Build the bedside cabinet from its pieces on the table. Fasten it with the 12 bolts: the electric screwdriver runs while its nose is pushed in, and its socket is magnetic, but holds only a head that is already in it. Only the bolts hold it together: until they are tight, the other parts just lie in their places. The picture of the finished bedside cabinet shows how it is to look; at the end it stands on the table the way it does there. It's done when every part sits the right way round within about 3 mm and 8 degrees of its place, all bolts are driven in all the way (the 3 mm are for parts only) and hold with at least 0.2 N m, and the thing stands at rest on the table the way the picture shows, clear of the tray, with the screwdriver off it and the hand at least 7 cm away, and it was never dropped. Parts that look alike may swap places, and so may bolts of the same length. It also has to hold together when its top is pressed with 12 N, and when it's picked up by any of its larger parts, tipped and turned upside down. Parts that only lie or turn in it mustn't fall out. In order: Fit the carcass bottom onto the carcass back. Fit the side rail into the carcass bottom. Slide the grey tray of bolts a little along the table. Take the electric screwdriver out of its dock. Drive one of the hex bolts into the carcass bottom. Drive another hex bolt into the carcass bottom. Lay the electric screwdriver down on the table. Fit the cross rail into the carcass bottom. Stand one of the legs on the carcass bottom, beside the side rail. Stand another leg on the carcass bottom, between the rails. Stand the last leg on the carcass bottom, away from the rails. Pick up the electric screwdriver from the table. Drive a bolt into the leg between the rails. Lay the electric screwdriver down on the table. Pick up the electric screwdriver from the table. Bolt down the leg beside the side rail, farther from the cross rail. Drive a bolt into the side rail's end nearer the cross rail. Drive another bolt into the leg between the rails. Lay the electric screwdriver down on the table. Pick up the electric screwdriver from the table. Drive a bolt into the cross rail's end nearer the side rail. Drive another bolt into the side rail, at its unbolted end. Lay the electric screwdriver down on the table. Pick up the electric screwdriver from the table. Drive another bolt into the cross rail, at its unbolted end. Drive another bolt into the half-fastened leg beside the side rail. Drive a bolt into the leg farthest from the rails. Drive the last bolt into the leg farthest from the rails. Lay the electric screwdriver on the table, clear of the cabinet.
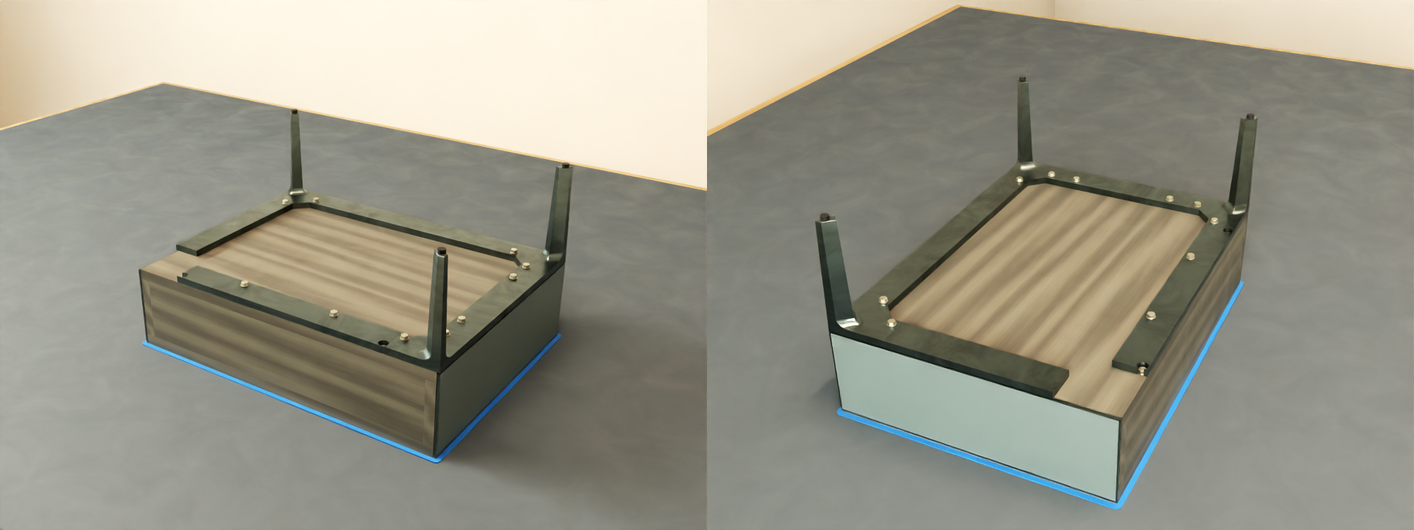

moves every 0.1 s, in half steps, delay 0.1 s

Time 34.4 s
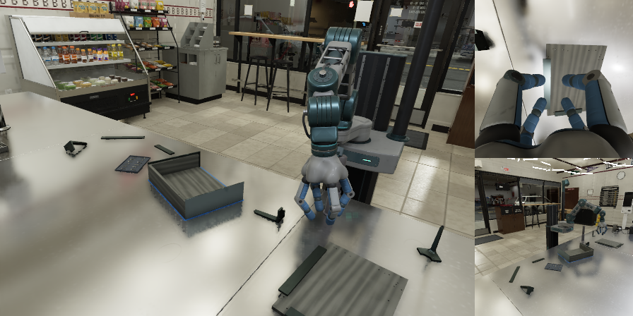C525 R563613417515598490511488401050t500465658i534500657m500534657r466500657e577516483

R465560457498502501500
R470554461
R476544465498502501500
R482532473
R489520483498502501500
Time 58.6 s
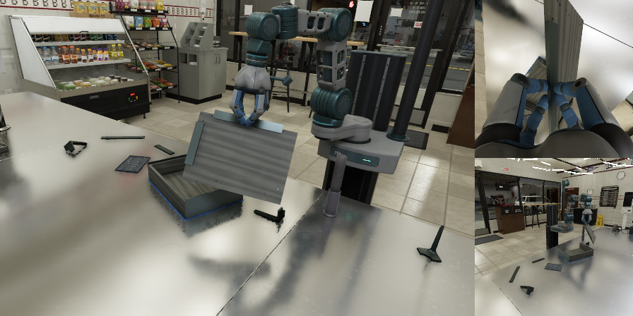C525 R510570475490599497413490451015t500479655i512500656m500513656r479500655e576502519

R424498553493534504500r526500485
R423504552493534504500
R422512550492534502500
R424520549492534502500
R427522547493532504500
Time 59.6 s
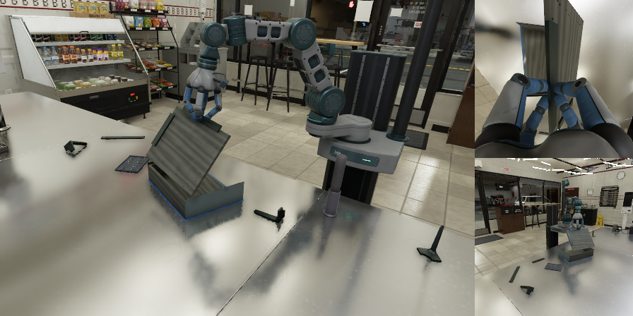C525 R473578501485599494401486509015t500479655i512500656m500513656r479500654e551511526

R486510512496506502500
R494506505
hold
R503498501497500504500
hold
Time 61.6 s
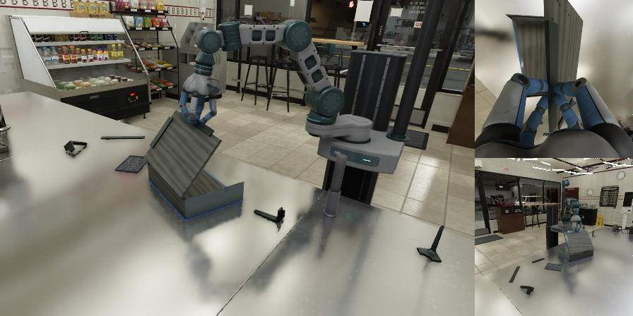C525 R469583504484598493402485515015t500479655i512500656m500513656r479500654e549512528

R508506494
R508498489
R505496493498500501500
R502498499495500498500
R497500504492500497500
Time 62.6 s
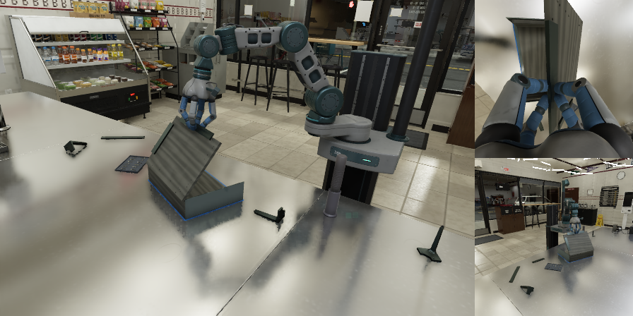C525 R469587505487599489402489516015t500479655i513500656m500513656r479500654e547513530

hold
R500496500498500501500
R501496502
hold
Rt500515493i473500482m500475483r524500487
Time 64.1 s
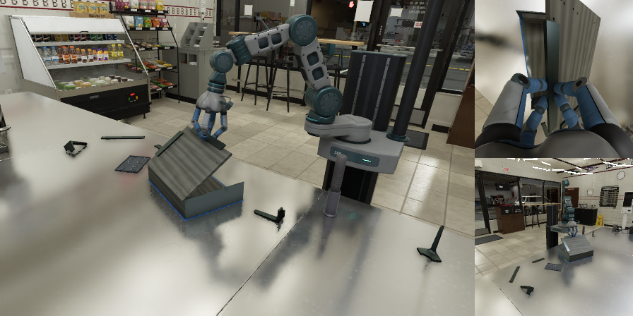C525 R480601513482597486403484516017t500477657i513500655m500513655r477500657e556507535

R523548524503500496500i483500491m500485492
R523552520503500496500t500513493i484500492
R522552518503500496500m499486493r522499488
R521552516503500496500t500515492i485499492m499487493r523499487
R518548513504500496500i485499493m499487494r524499487
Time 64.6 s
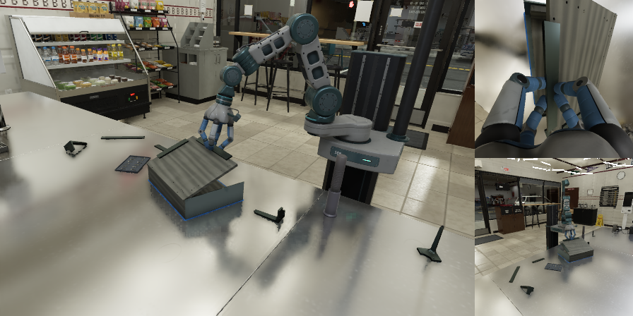C525 R484612517477596482404479516022t500472658i513500655m500513654r473500659e556506537

R517544512505500493500i486499494m499488495r525499487
R514540511505500493500i486498494m499488495r526499486
R513536509t500519491i487498495m498489495r527498485
R511532508506500490500i488498495m498489496r527498485
R509530509506500490500i488497496m497490496r528497485
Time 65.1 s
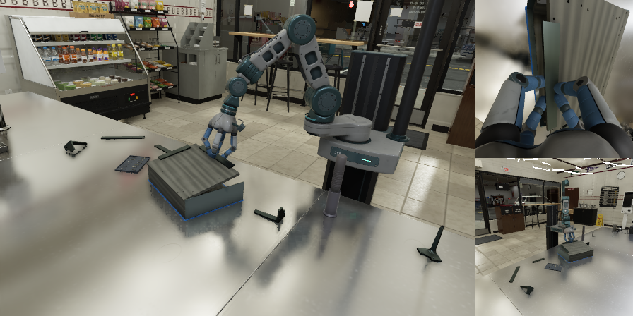C525 R486620518473594480404476517024t500470659i513500655m500513654r470500660e554507538

R508526507i488497496m497490496r529497484
R508520507i489497496m497491497r529497484
R508516507i489496497m496491497r530496484
Ri490496497m496492498r530496484
Rt499522490i490496498m496492498r530496484
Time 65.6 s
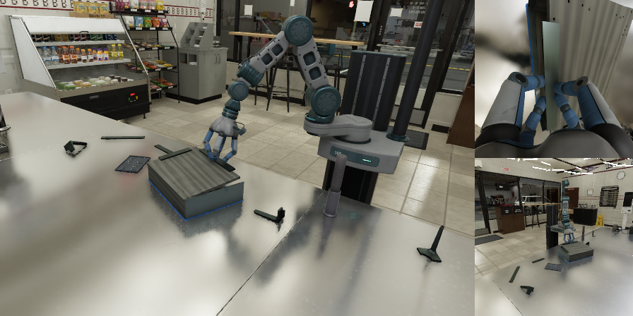C525 R487622518472594479405475517025t500469659i514500655m500514654r469500660e553508539

R507510505i491495497m495493498r530496483
Rt499522489i491495497m495493498r530496483
Rt499522489i491495497m495493498r530496483
Rt499522489i491495497m495493498r530496483
Ri491495498m495494499r530496484
Ri491495498m495494499r531496484
Ri491495498m495494499r531496484
Rt499522489i492495497m495494498r531496483
Rt499522489i492495497m495494498r531496483
Rt499522489i492495497m495494498r531496483
Rt499522490i492495498m495494499r530496484
Rt499522490i491495498m495494499r530496484
Rt499522490i491495498m495494499r531496484
R508514503t499522490i492495498m495494499r531496484
R509518500t499522490i492495498m495494499r531496484
R509524500t499522490i492495498m495494499r531496484
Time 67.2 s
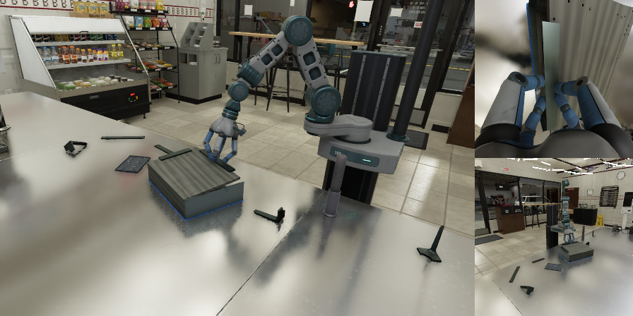C525 R487623518472594479405475517026t500468659i514500655m500514655r468500660e553508539

R505526502t499523489i492495498m495494498r531496483
R503524505t499523489i492495498m495494498r531496483
R502518508t499523489i492495498m495494498r531496483
R504514504t499524489i492495498m495494498r532496483
R505516502510502488500t499517493i494497499m497496499r523497490
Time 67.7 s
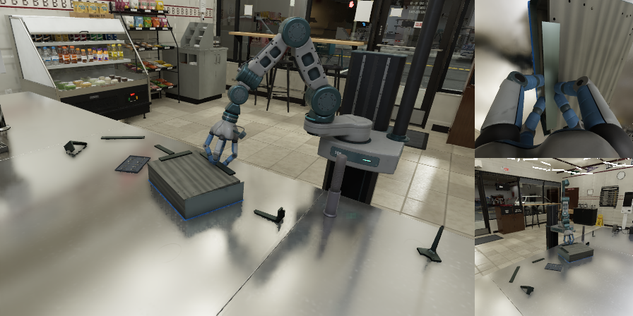C525 R487626519472594479404476517027t500467659i514500655m500514654r467500660e551509539

Rt500505499i498499500m499499500r507499498
Rt500499500i501500500m500501500r499500500
Rt500498499i504500500m500504500r497500499
R504510504t500497499i508500501m500507501r496500499
R509510509502500495500t500493497i523500502m500522502r494500497
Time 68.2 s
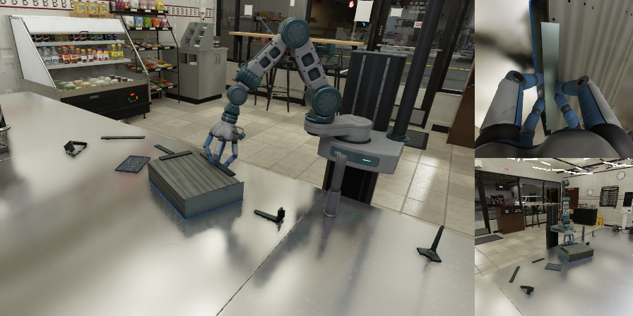C525 R487627519474595482404477517033t500463660i515500654m500515654r463500660e550510538

R510512511499500498500t500495497i527500502m500527503r496500497
R505516511t500500498i526500502m500527503r501500498
R500518504t500505500i516500501m500520502r504500499
Ri500500501m500514503
Ri494500501m500511503
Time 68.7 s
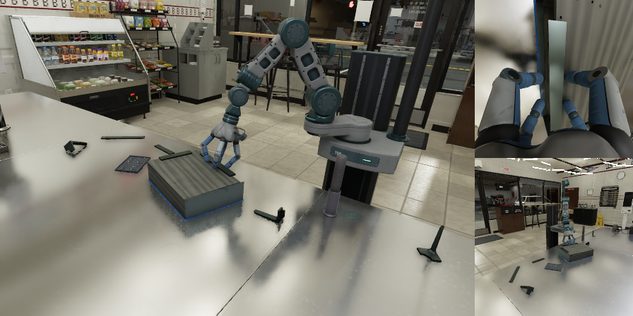C525 R489628520474595481404477516059t500461657i545500657m500540655r462500657e550510539

R496504500501502497500i492500500
R497498499i493500500m500505503r501500500
Ri492500500m500497502
Ri494500500m500490500
Ri495500500m500489499
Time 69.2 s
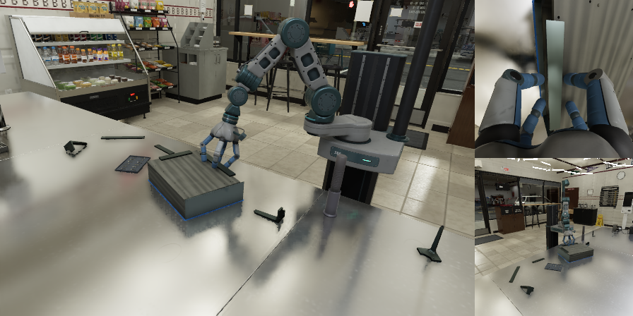C525 R488628520475595481404478517065t500463657i538500658m500547659r463500657e550510538

Rm500489498
Rm500490498
Rm500492498
Ri499500499m500493498
hold
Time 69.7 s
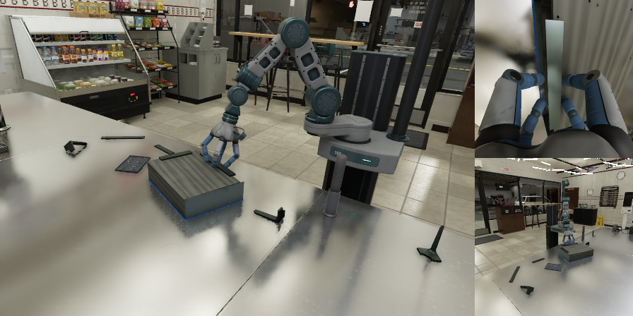C525 R488627520474595482404477517054t500463657i534500658m500536657r463500657e550510538

Ri500500499m500496499
Ri502500500
Rm500497500
hold
hold
Rm500498500
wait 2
Rm500499500
R503504501501500497500t500501500r501500500
R500500500504500496500t500504499i495500499m500494499r506500499
R499494498507500492500t500509497i488500496m500487496r513500496e496500496
R497490495509500491500t500512495i482500493m500481493r518500493
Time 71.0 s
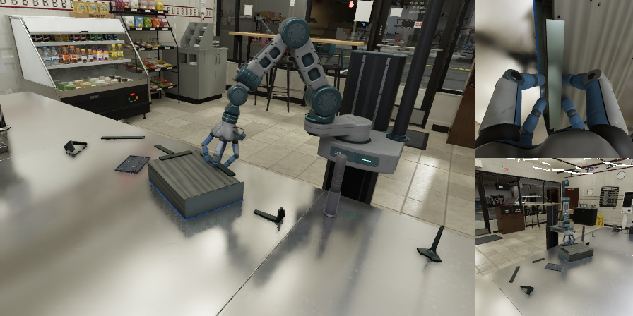C525 R488627520477596485404479516044t500467656i531500656m500531656r469500656e550510537

R496488497510500493500t500498501i503500501m500504501r497500501
R497490495508500494500m500511504r491500503
Rt500492504i511500505m500513505r489500504
R500502500t500497501i505500502m500505502r494500502
R500504500m500501500r499500500
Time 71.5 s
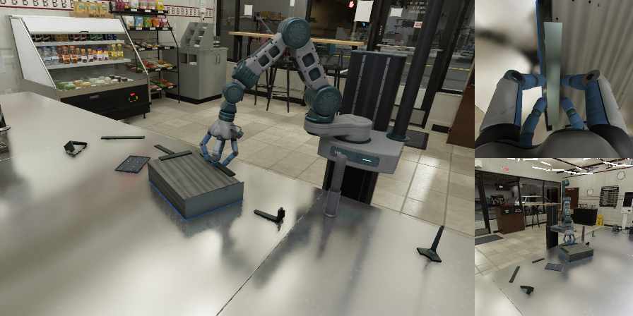C525 R488625519481598490403483516051t500465658i534500658m500535658r464500658e550510535

R500504500t500501500
R500504500
R500506500r501500500
R501506502
R501506502
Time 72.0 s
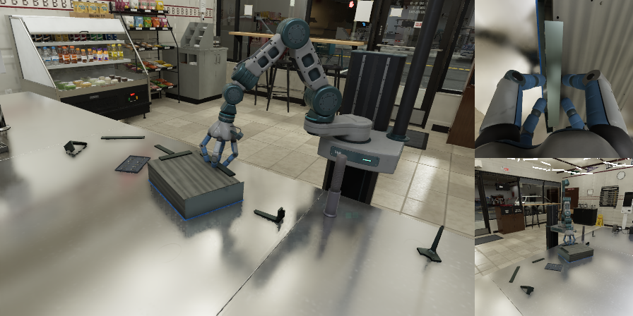C525 R488627519481598490403483516050t500466658i535500658m500535658r465500657e549510535

R501506502
R500500500
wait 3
R500500500
hold
Rt500502500i498500500m500499500r501500500
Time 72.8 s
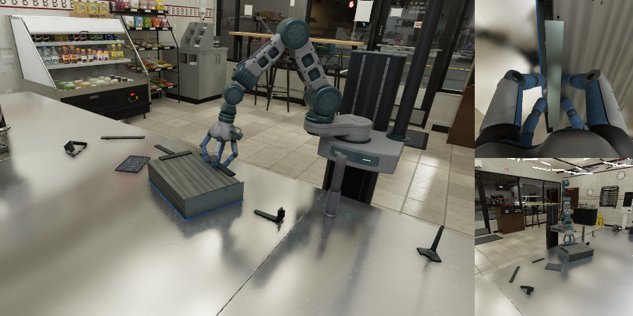C525 R488627520481598490403483516050t500466658i535500658m500535658r465500658e549510535

Rt500506500i495500500m500495500r505500500
R500498500r505500500
Rt500506500i495500500m500495500r505500500
Rt500501500i495500500m500495500r505500500
R498502501t500500499i495500500m500495500r505500500
R498504501t500507497i493500497m500493497r507500497
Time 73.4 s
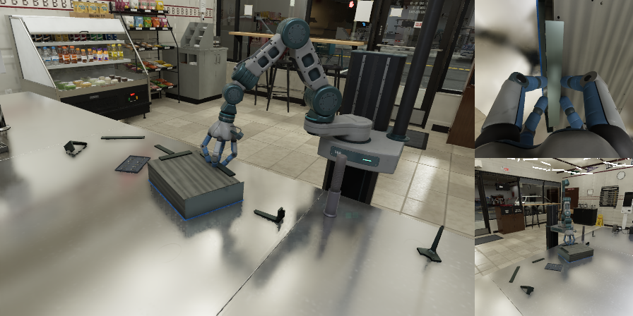C525 R488626520481598490403483515039t500470658i529500658m500529658r471500658e549510535

R498506501t500515494i482500492m500483492r518500492
R500506500t500521491i472500486m500474486r528500485
Rm500475487
Rt500518491i479500489r526500486
Rt500519491i478500488
Rt500518491i478499488
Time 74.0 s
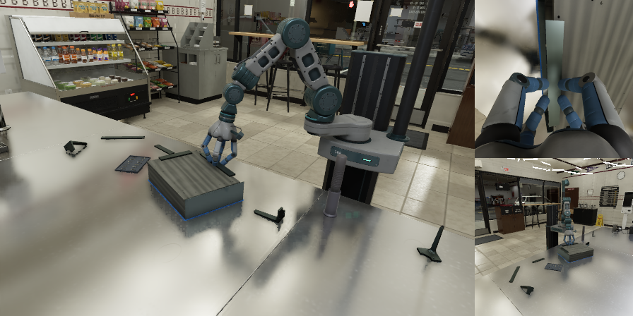C525 R488626520481597489403482516029t500475656i524500655m500523655r475500656e549510536

Ri478499488
Ri478499488
Ri478499489r526499486
Ri478499489r526499486
R500502496i478499489r526499486
R503500492i478499489r526499486
R504500491i477499488m499477488r526499486
R506500490i478499488m499477488r526499486
R504502494t500517492i478499488m499477488r525499486
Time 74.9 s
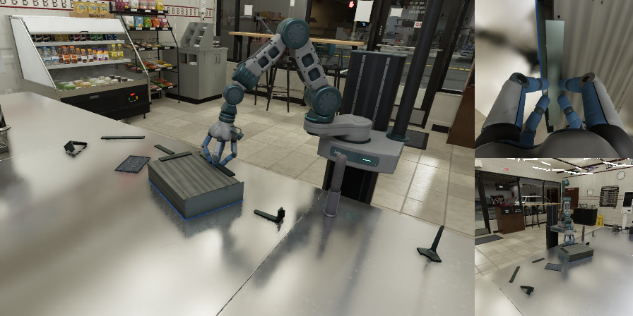C525 R488627520480597489403482516029t500476656i524500655m500524656r476500656e550510535

R502506499501500497500t500513494i483499492m499482491r520499490
R500506500t500505498i494500497m500494497r507500497
R499504498t500499500i501500500m500501500r499500500
R499504498t500497500i503500500m500504500r497500500
R500502500500500500500t500495500i506500500m500506500r495500500
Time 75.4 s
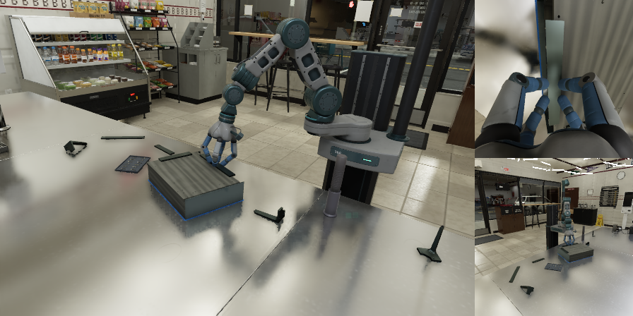C525 R488627520481598489403483516030t500474656i524500655m500524656r474500656e549511535

R504506503492498506500t500491500i512500501m500511501r491500500
R505512506486498512500t500490501i514500503m500511502r490500501
R505512506488500508500t500494501i513500502m500507501r493500501
R502512504t500498501i509500502m500504501r498500501
hold
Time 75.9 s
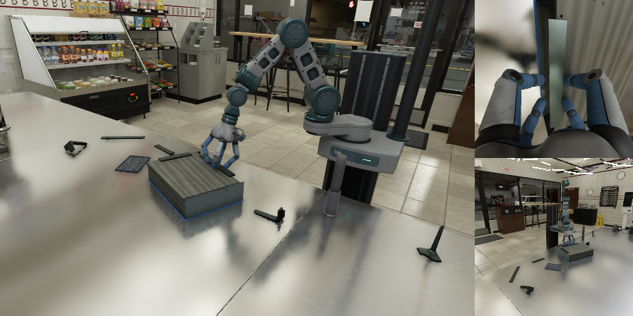C525 R488629520475595482404478517054t500463657i538500657m500536657r463500657e549510539

Rm500502501
R502502499i504500502
R503496501
Ri502500501m500502501
R500498500i498500500
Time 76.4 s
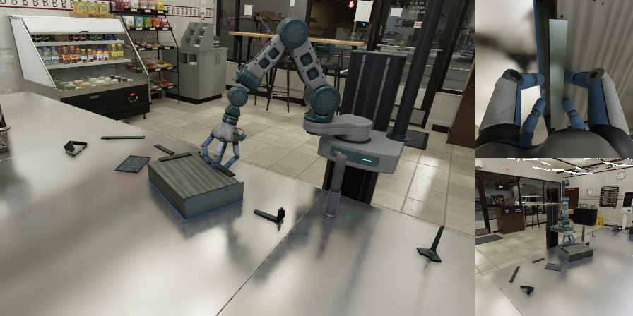C525 R489628520475595482404478517055t500463658i542500658m500537657r464500658e549510539

R500500500500500500500i495500499
Ri495500499m500499500
Ri496500499
hold
Rm500498500
Ri498500500
Ri497500500
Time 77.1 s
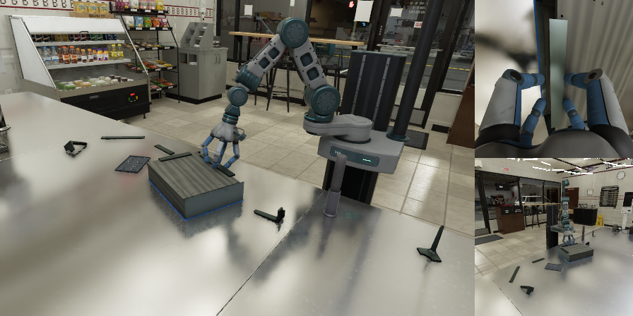C525 R489628520475595482404478517055t500463658i538500658m500538658r464500658e549510539

hold
hold
Ri498500499m500498499
R500500500
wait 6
R500498500502500499500t500502499i497500499m500497499r503500499
R496494497504500496500t500506499i492500498m500492498r509500498
R494490496505500493500t500506499
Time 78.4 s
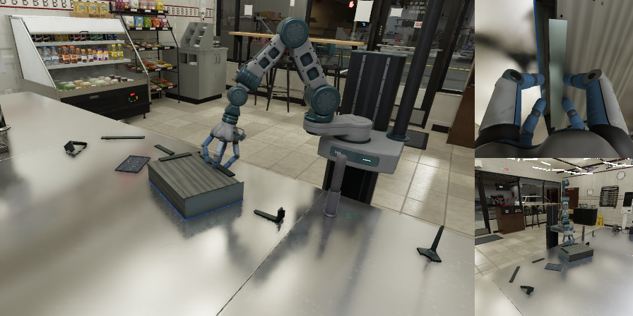C525 R489628520476596483404479517051t500464657i535500657m500535657r465500657e549510538

R493490495506500490500t500505499i493500498m500493498r507500498
R494492496506500490500t500497501i504500502m500504502r495500502
R496498497t500496501m500506502r494500502
R499502498r493500502
R500504500
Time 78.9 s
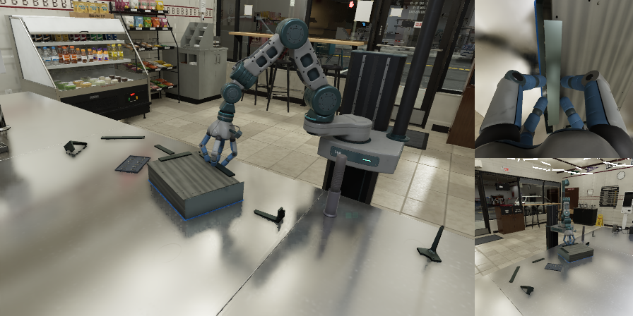C525 R487626520482598487403485516048t500466657i533500657m500533657r467500657e548511537

R500504500i501500500r499500500
R500504500
R500504500
R501504502
R501506502
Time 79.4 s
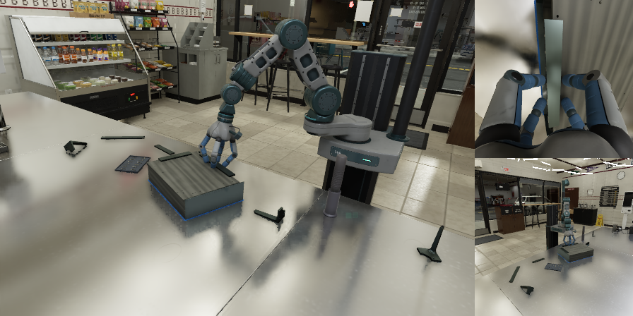C525 R487627520482598487403484516050t500465657i534500658m500534657r465500658e548511536

R501506502
R500500500
hold
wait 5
Rt500505500i495500500m500495500r506500500
R500500500501500502500
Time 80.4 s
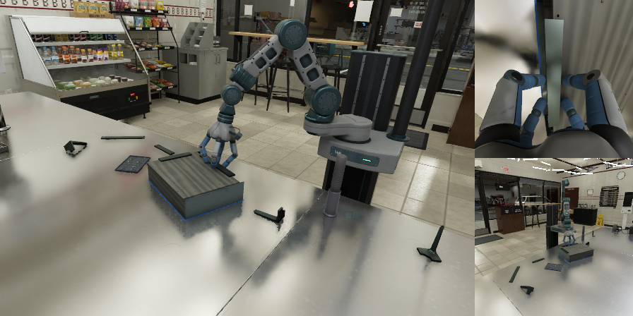C525 R487628520482598487403484516050t500465657i535500657m500534657r465500658e548511536

Rt500505500i495500500m500495500
Rt500500501i495500500m500495500r501500500
R499502498500498500500t500499500i494500500m500495500
R499504498m500499500
R500506500i494500500m500501500
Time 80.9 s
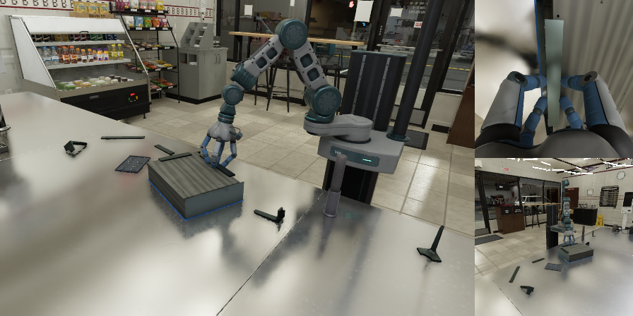C525 R487627519481597486403484516039t500469658i530500658m500527658r469500658e548511537

R500508500i493500500
Ri493500499
Ri492500499
Ri491500499
hold
Ri491500498
Ri490500498
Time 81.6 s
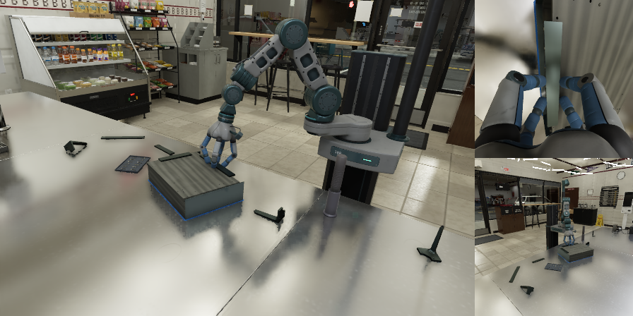C525 R487627519481597485403483516042t500468658i527500660m500529658r467500659e548511537

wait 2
Ri489500498
hold
Ri493500497m500498499r504500498
Rt500509497i482500492m500487495r516500494
Rt500517493i471500484m500476489r527500488
Rt500521491i465500480m500472485r532500484
Rm500479488
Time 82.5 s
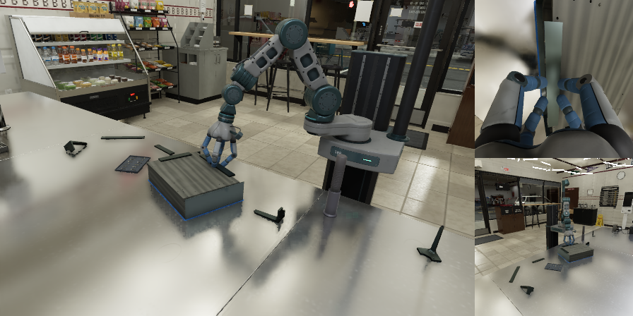C525 R487627519481597485403483516030t500472656i520500657m500521655r471500657e548511537

Ri473500485m500479488
Rt500517492
hold
R499510503504500498500
R499508503
R499500503m499478487
R499492503
R497486504m499478487
R497484504m499478487
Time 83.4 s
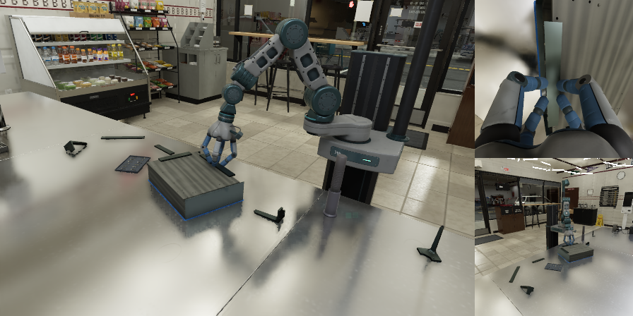C525 R488626519481597486403484516029t500473656i520500657m500521655r472500657e549510537

R498488505i473499485m499477487r528499486
R504492507i473499485m499477486r528499486
R506494508i473499485m499477486r528499486
R507498510m499477486r528499486
R504506509i473499484m499477485
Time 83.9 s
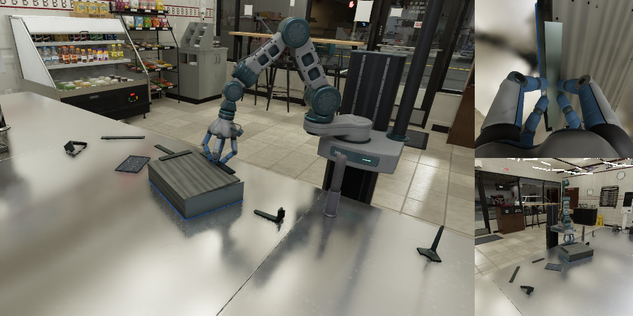C525 R488624520481597486403484516028t500473655i520500657m500521655r473500656e550509537

R501512506i473499484m499476485r527499486
R501516506i473499484m499476485r527499486
R500514504i473499484m499476485r527499486
R498510505t500514494m499476485
R498508505i470500482m500478487r528500486
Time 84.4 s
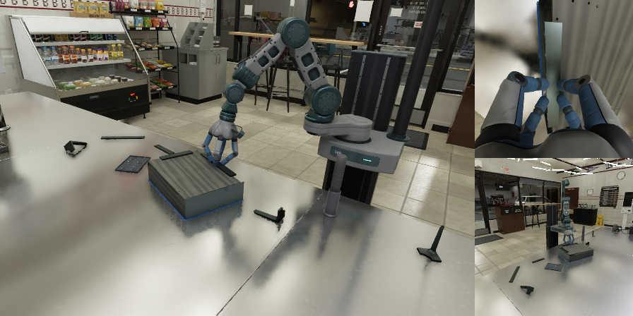C525 R489627520481597486403483516027t500475654i520500658m500521656r473500656e549510537

R501506502t500512495m500479487
R502510495i474500484m500496498r516500492
R503508492t500502500i483500490m500508505r507500496
R504506491t500491504i503500498m500524512r492500503
R504506489t500483506i517500501m500534513r481500506
